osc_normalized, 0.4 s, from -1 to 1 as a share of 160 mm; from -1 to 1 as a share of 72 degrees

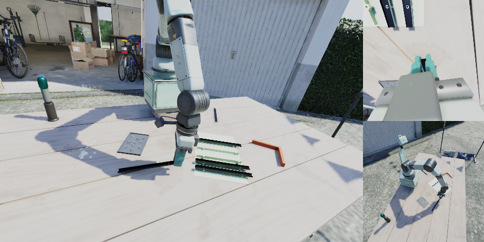R 476 -154 58, -3 -10 -99, 93 -36 0, 14. Camera 861 -373 451, -77 43 -47, 43 90 11

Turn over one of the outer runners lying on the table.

[0.010, 0.024, -0.196, 0.059, -0.024, 0.001, 0.74]
